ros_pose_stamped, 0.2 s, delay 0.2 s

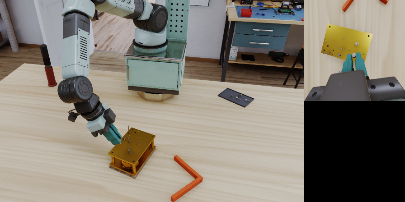R 511 -45 126, -15 42 -89, 98 16 -9, 11. Camera 1126 196 719, -81 -16 -56, -19 98 0
pose: {position: {x: 0.5110, y: -0.0447, z: 0.1258}, orientation: {x: -0.639, y: -0.734, z: -0.113, w: 0.200}}
gripper: {position: 0.0107}

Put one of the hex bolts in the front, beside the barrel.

pose: {position: {x: 0.5264, y: -0.0684, z: 0.0991}, orientation: {x: -0.618, y: -0.751, z: -0.136, w: 0.190}}
gripper: {position: 0.0000}
